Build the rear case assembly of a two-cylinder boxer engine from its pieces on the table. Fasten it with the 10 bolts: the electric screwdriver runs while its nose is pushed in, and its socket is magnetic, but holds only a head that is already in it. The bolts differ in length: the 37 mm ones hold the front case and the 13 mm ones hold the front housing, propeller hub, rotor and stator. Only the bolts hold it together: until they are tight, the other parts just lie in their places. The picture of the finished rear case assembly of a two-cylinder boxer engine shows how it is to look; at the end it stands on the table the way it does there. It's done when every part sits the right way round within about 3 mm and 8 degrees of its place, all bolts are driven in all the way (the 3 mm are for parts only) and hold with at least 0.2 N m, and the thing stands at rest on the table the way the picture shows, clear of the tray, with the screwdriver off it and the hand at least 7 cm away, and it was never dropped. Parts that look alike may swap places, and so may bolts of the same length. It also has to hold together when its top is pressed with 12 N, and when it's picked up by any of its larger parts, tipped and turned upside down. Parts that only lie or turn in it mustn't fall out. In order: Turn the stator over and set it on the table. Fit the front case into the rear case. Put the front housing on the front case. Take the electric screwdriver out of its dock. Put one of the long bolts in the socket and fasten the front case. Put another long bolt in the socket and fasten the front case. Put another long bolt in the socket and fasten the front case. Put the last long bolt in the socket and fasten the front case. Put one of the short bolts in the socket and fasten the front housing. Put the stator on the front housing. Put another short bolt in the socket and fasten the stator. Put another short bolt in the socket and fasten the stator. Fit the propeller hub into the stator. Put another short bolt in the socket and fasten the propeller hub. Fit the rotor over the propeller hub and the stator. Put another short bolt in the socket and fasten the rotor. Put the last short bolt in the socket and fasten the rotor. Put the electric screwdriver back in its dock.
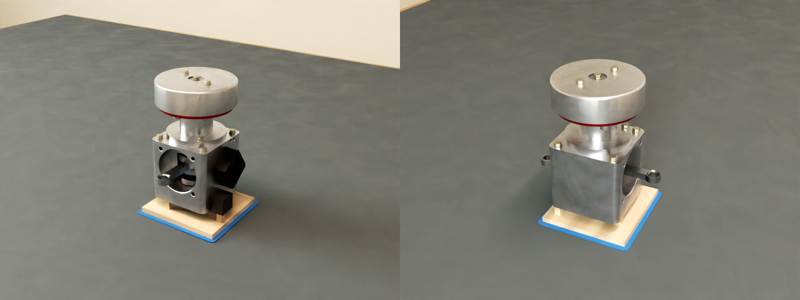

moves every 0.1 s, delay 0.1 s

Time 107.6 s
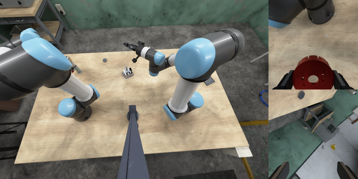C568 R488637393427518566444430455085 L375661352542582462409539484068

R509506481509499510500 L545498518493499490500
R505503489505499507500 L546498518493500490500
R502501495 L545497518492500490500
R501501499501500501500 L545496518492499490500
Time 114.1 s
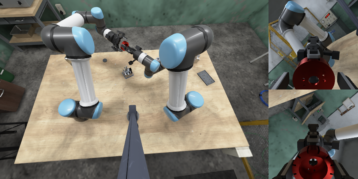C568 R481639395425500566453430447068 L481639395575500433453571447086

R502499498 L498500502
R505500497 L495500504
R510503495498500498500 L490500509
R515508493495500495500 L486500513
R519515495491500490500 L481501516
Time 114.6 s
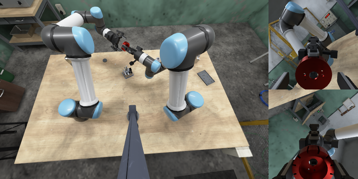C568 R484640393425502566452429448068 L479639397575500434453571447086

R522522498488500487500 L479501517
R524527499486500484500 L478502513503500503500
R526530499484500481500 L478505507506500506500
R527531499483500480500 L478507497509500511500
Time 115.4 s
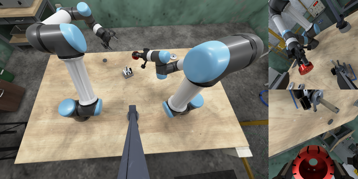C568 R505664391439560552422443475068 L459644401572528436439568461086

R527529498483500481500 L476512483517500520500
R528529498483500481500 L476512483518500520500
R528529497483500480500 L476513482518500520500
R528528497483501480500 L476512482518500520500
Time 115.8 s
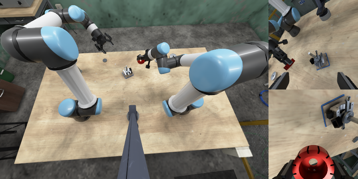C568 R517677390460585534408462487068 L448650393559561447421556476086

R528529498484501481500 L475512482518500521500
R525528498485500482500 L476511483518500521500
R522528499486500483500 L476511483518500520500
R517525500489500487500 L475511483518500520500
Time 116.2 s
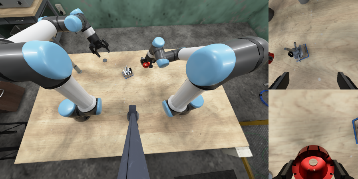C568 R529690389486598511401486493068 L438655386538586466408536487086

R511521500493500492500 L475512483517500520500
R505516500 L477510484516501519500
R501510500 L480508486514501516500
R500504500 L486505489510500512500
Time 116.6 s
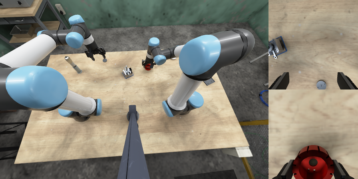C568 R534700389499600499400499494068 L427660379513599489401512493086

L491503492507500508500
L496502496
R500499501500500499500 L499501499501500502500
hold
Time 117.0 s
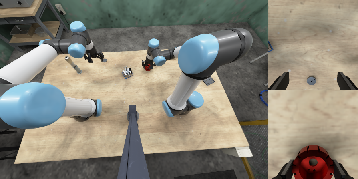C568 R534701389499600499400499494068 L422662376501600500400501494086

hold
hold
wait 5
R500500500
R499502500
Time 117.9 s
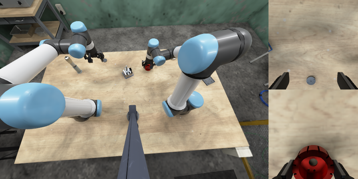C568 R534701389500600499400500494068 L422662376500600500400500494086

R499503500
R500503500500500501500
R500504500
R500504500
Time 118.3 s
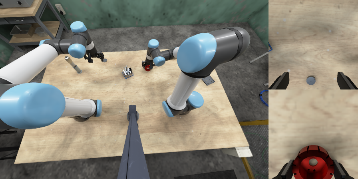C568 R534703389499600499400499494068 L422662376500600500400500494086

R500503500
R500500500
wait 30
R500500500500500500517
hold
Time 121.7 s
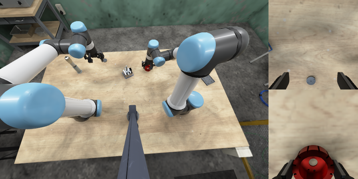C568 R534704389499600499400499494068 L422662376500600500400500494086

hold
hold
hold
R500497500
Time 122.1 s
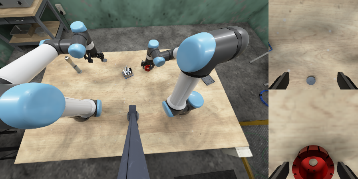C568 R534704389499600499400499494085 L422662376500600500400500494086

R500494500
R502488500
R505482501500499500500
R512481503500496500500
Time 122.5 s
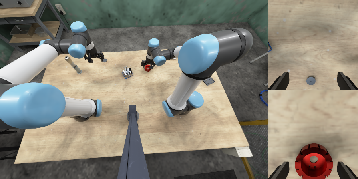C568 R535700389499600500400499493085 L422662376500600500400500494086

R521484505500494500500
R532489506499492500500
R540492508499489499500
R544495508500488499500
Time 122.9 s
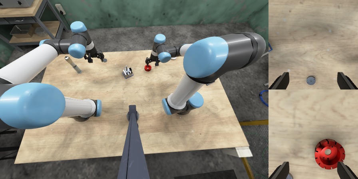C568 R546693391499600499402499483085 L422662376500600500400500494086

R544495508500488500500
R544495509500488500500
R544495510500488499497
R544495509500488499500
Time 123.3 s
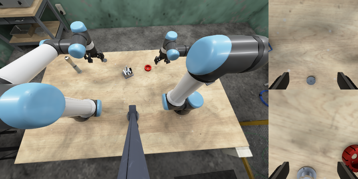C568 R565691395498600499406498465085 L422662376500600500400500494086

R544494508500488499500
R544494508500489499500
R545495509500489499500
R544495509500488499500
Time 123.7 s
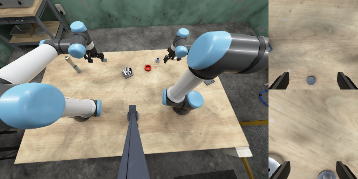C568 R585689399498600499414498448082 L422662376500600500400500494086

R544495509500488499503
R544495509500488499503
R544495508500488499497
R544495508500488499500
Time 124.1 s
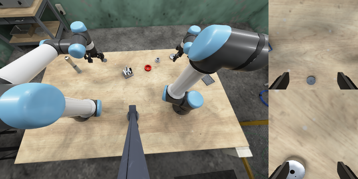C568 R604686403498600499426498433080 L422662376500600500400500494086

R545494509500489499500
R545494509500489499500
R544495509500488499500
R544495509500488499500
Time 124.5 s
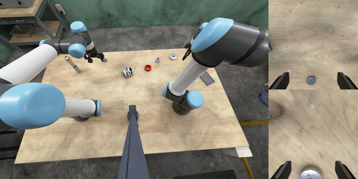C568 R624684406498600499439499421079 L422662376500600500400500494086

R544495509500488499503
R544495509500488500500
R544495509500489500497
R542495509501490499500
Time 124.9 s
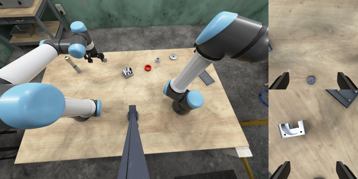C568 R644682411498600499455499411082 L422662376500600500400500494086

R538496507501490499500
R528496505500492499500
R518498504500495499500
R509499502
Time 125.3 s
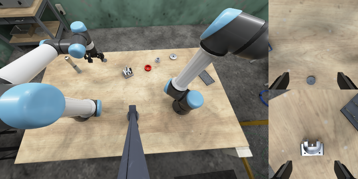C568 R658680413499600500467499406077 L422662376500600500400500494086

R503500500500499500500
R500500500
hold
hold
hold
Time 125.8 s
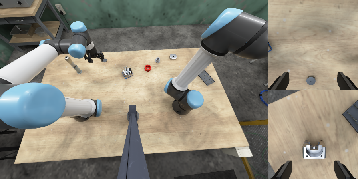C568 R660680414499600500469500405077 L422662376500600500400500494086

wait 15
R500502500
R500507500
R501514499
R501521499
